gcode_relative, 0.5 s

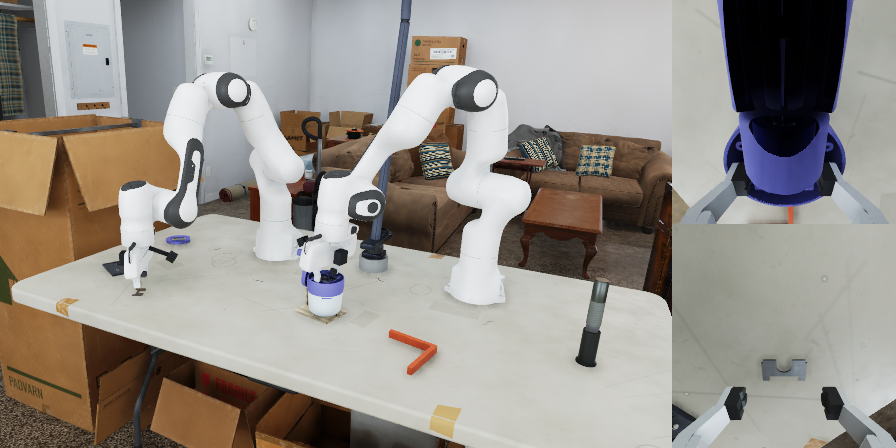R 545 -529 46, 0 0 -100, 85 52 0, 64. L 405 10 122, -1 -8 -100, -97 23 -1, 54. Camera 1617 576 662, -87 -39 -28, -42 91 4

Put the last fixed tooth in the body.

T1 G91 G1 X0.9 Y-0.9 Z-18.5 A-0.3 B-0.1 C0.0 S64.3
